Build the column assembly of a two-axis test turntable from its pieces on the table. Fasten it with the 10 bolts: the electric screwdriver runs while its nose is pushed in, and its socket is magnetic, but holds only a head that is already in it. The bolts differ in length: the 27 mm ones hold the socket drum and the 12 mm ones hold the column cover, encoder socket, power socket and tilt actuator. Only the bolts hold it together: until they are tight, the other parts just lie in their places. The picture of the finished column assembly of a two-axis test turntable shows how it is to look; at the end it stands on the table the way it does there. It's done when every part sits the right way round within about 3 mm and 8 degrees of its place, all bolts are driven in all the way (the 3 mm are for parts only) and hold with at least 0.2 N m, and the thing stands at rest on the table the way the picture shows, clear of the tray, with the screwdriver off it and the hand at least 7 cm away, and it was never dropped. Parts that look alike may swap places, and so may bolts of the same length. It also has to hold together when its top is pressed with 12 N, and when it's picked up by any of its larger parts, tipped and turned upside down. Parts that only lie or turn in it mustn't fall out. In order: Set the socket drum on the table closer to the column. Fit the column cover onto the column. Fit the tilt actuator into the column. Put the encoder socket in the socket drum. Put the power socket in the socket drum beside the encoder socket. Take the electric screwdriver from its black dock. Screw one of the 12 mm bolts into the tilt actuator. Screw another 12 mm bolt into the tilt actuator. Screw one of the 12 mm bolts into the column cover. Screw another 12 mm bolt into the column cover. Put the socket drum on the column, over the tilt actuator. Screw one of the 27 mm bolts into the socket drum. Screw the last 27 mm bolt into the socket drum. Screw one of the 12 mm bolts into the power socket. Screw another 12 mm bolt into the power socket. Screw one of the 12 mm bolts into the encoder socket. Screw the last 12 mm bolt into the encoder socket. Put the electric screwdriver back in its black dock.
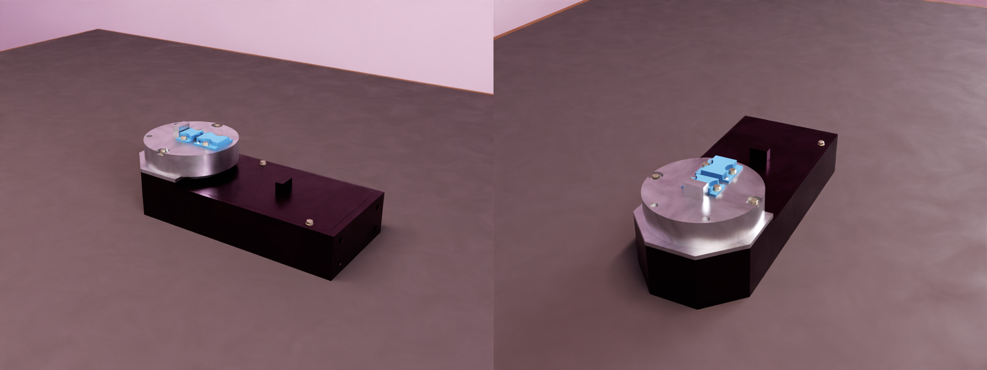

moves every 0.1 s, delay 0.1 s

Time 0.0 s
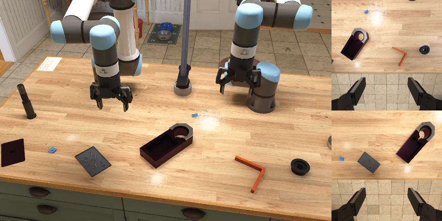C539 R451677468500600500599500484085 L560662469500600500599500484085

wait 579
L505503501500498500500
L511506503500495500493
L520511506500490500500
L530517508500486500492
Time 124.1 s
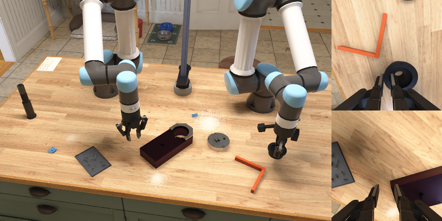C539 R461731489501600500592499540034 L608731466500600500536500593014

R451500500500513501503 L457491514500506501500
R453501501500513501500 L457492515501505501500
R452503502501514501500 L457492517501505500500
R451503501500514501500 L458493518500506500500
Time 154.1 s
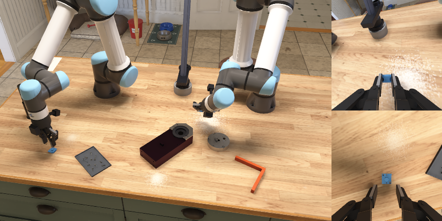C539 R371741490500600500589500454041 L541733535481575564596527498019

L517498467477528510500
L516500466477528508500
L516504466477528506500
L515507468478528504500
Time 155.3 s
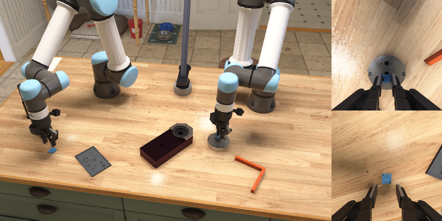C539 R371741490500600500589500454041 L559742501500600501534501406019

hold
hold
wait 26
L500501500500500499500
L500503499501501497500
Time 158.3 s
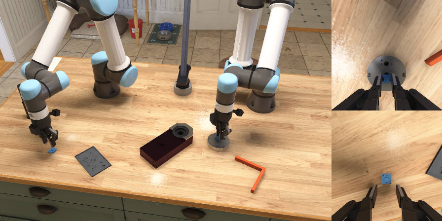C539 R371741490500600500589500454041 L558743501500600500534500406019

L499505499502501495500
L499505500502500494500
L499503500
L499503501500500498500
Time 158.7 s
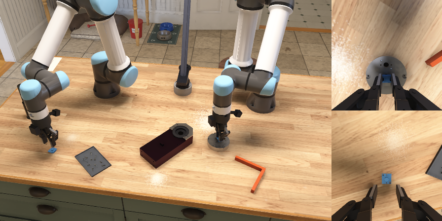C539 R371741490500600500589500454041 L558744501507600502534500406019

L500503501
L500502500500500500500
hold
L499503500
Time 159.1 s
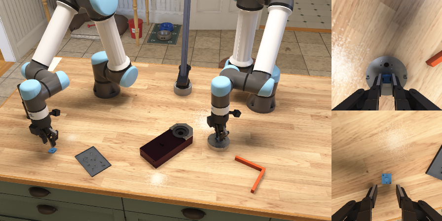C539 R371741490500600500589500454041 L558745501509600502533499406019

L499503499
L498503499
L498502499
L497502500
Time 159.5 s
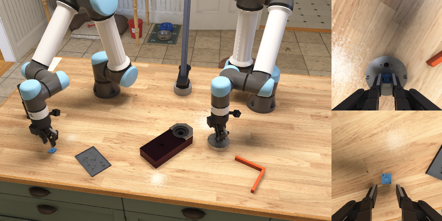C539 R371741490500600500589500454041 L558745501509600503534500406020

hold
hold
hold
L499502499500500502500
L499502498499500503500
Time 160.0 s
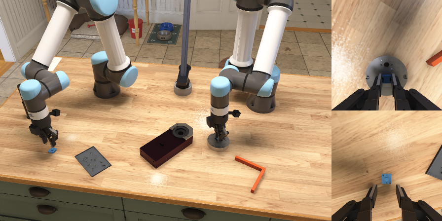C539 R371741490500600500589500454041 L558745501509600502534499406019

L500502498499500503500
L500502499499500503500
L501502500498500504500
L501502501498500504500
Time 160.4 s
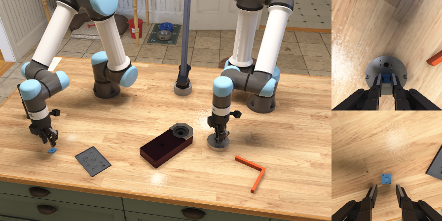C539 R371741490500600500589500454041 L558745500505600502533500406019

L502502501498500504500
L502502502499500503500
hold
L501503501
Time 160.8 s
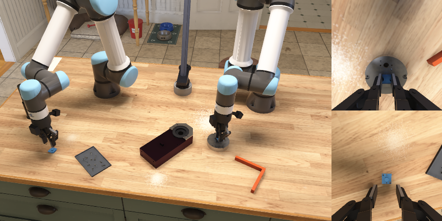C539 R371741490500600500589500454041 L558745501499600498533499406019

hold
L501502500
hold
hold
L501502500500500500500
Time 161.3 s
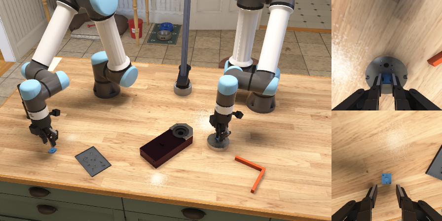C539 R371741490500600500589500454041 L558745501498600499533499406019

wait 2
L501501501500500499500
L501499501501500498500
L501497501501500497500
L501496501501500496500
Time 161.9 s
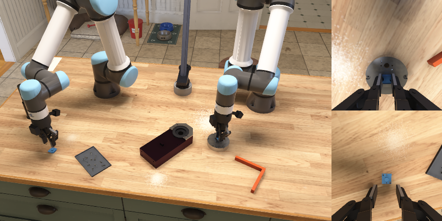C539 R371741490500600500589500454041 L558745501500600500533500406019

L500496500501500497500
L500498500
hold
hold
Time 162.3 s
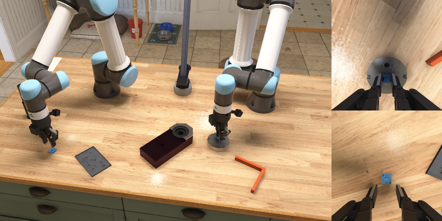C539 R371741490500600500589500454041 L558744501503600501533499406019

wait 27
L499500500501500498500
L498500499502499495500
L498500498503499494500
L499500499503499494500
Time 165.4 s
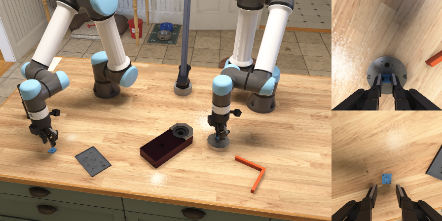C539 R371741490500600500589500454041 L558744501508600503534500406019

L499501500502500495500
L499502500
L500503500500500500500
hold
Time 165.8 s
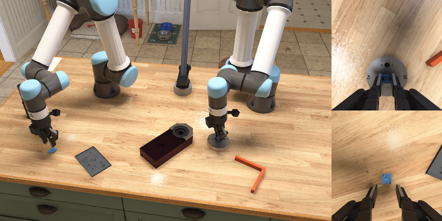C539 R371741490500600500589500454041 L558744501514599505534500406019

L499501500
hold
L499500499
hold
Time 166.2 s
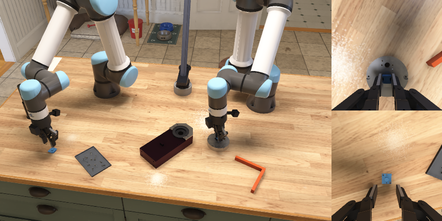C539 R371741490500600500589500454041 L558745501513599505534500406019

L499500499
L498501500
hold
hold
